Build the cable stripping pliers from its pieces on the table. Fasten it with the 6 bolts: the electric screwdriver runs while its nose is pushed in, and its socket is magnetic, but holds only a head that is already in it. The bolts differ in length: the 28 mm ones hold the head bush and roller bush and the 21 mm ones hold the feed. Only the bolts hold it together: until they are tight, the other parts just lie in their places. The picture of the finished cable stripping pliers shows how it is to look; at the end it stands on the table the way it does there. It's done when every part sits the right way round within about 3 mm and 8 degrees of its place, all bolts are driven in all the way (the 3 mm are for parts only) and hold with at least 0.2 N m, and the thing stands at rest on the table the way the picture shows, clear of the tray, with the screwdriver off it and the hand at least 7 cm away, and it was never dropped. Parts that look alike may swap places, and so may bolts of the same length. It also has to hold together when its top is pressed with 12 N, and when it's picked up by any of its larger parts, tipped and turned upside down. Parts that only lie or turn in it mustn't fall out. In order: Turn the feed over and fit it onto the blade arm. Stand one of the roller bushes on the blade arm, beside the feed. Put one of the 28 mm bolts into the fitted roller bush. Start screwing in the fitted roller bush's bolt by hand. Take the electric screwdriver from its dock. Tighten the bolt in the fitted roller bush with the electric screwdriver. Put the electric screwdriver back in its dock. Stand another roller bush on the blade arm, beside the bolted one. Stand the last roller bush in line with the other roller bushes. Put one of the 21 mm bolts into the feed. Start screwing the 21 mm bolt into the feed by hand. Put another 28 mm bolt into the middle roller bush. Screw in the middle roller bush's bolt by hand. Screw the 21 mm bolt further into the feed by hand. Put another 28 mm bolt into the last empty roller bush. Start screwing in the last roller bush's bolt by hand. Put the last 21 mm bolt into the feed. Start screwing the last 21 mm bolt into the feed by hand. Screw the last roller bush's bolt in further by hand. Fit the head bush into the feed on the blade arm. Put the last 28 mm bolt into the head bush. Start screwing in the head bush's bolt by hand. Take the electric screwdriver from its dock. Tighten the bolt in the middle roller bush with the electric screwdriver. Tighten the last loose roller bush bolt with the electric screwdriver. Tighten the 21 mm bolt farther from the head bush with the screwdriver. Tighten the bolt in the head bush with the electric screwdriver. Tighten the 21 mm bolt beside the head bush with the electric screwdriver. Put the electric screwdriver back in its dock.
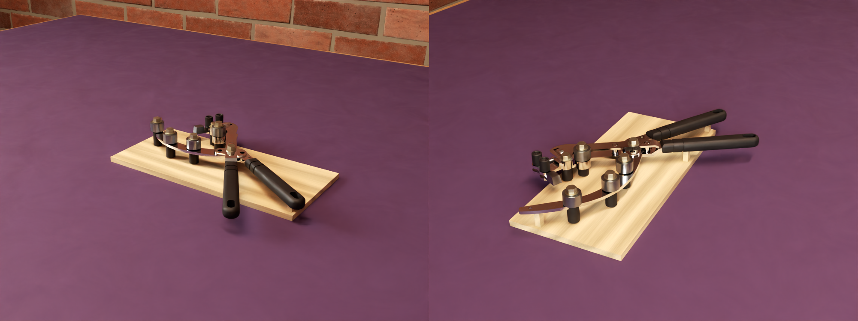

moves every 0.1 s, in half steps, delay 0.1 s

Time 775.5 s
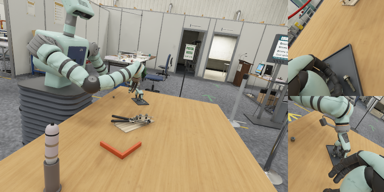C518 R490582514471596504537508592020t512523604i520556605m505555605e443558441 L505614562499600500423499564000t515466590i516454592m505462553e425586614

L495470490504506496500
L491472481508510491500
L488480472512514490500
L485488467515518487500
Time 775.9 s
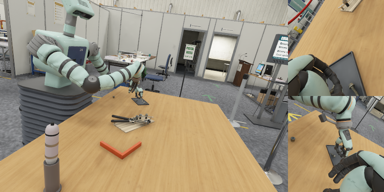C518 R490582514471596504537508592020t512523604i520556605m505555605e443558441 L503609559505600506428499570000t515466590i516454592m505462553e427585614

L483490465515520484500e501508484
L482490464514522483500
L480492465514522483500
L480492465514520483500
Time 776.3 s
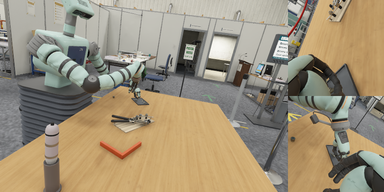C518 R490582513471596504537508592020t512523604i520556605m505555605e443558441 L501608552517597514439500579000t515466590i516455592m505462553e427586612

L482492464512520481500
L482492464512520481500
L480492465511520483500
L480490465509522481500i502512492
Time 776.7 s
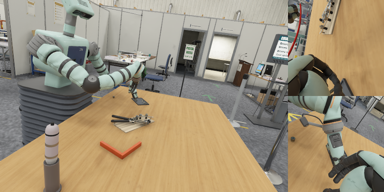C518 R490582513471596504537508592020t512523604i520556605m505555605e443558441 L497607544535591519454499589000t515466590i516455592m505462553e427588610

L480490465509522478500
L480492465508520480500
L482492467508520480500
L482492470506520479500
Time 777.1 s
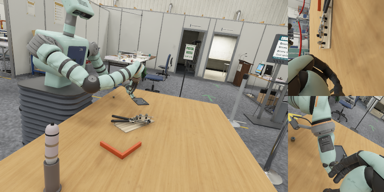C518 R490582513471596504537508592020t512523604i520556605m505555605e443558441 L494605536553583518468499595000t515466590i516455592m505462553e426589609

L482490470506522479500
L482492470505522477500
L482492467503520479500
L482492467503520479500
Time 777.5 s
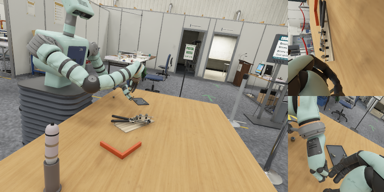C518 R490582514471596504537508592020t512523604i520556605m505555605e443558441 L491603529568572512484499599000t515466590i516455592m505462553e424589609

L480494468502520477500
R496498499 L482494470501522479500
L482494470501522479500
R496504499 L482494470499520477500
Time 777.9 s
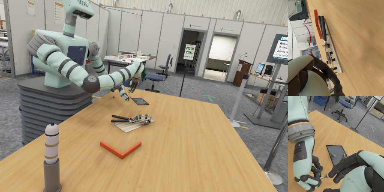C518 R489582513471596504537508592020t512523604i520556605m505555605e443558441 L487602522580559501500499600000t515466590i516455592m505462553e423589610

R491512497 L483494468499520477500
R489520498 L486494471498520479500
R489524498 L488494475498518482500
R489522500 L489494482498512487500
